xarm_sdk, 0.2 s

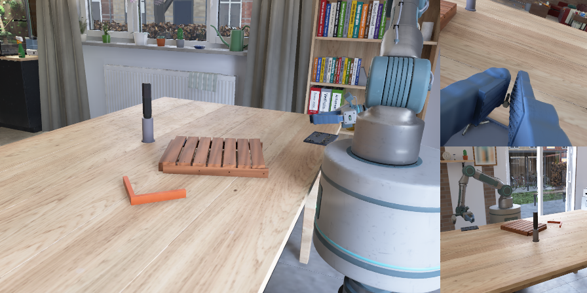R 271 -423 79, 96 19 -22, 19 -98 -3, 6. Base. Camera 67 942 405, 37 -87 -32, -92 -40 3
arm.set_servo_cartesian([271.2, -423.4, 78.9, -171.5, -77.3, 2.4])
arm.set_gripper_position(55)
base.move(0.0, 0.0, 0.0)

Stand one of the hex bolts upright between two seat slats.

arm.set_servo_cartesian([289.3, -392.4, 87.4, -181.4, -73.4, 23.0])
arm.set_gripper_position(69)
